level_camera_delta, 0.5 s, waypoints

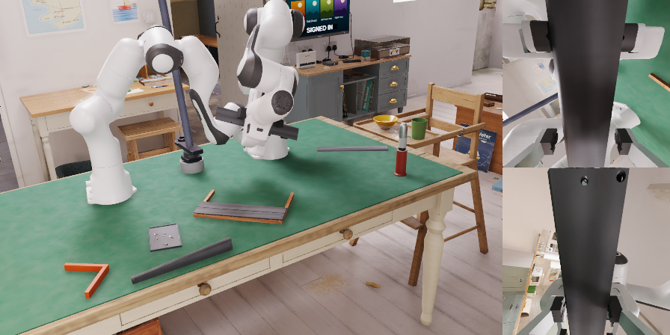R 33 536 1664, 38 -37 -85, 23 -85 47, 46. L -44 495 1627, -40 42 81, -20 83 -53, 64. Camera 797, -2 38 92, 100 5 0

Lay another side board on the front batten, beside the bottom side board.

R500500500500500500498 L500500500500500500494
